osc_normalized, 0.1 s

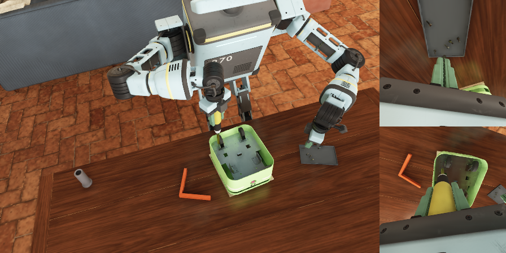R 418 -169 1052, 0 0 -100, -47 88 0, 36. L 496 198 828, -9 -14 -99, 80 -60 2, 2. Base. Camera 1095 -323 1862, -64 5 -77, 23 97 -13

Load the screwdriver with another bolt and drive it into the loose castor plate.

[0.007, 0.003, 0.053, 0.000, 0.000, 0.000, 0.53, 0.006, -0.023, 0.013, -0.011, 0.043, 0.195, 1.00, 0.000, 0.000, 0.000]
